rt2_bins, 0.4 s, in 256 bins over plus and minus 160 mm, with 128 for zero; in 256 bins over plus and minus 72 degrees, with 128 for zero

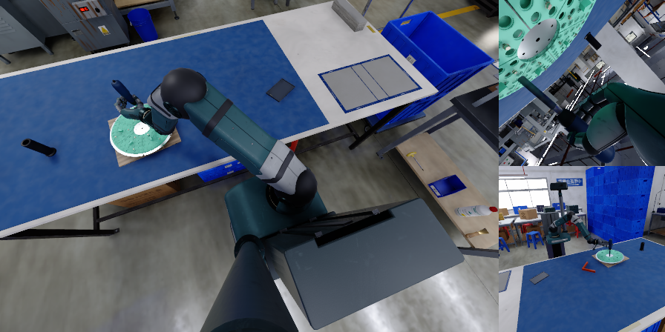R 658 468 166, 100 6 0, -6 100 -1, 24, tips 16 29 123, 21 67 125, 5 68 124. Base. Camera -7 155 725, 34 -12 -93, -33 -95 0

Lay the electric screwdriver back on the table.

0 128 129 133 128 128 128 231 128 128 128 128 128 128 128 128 128 128 128 128
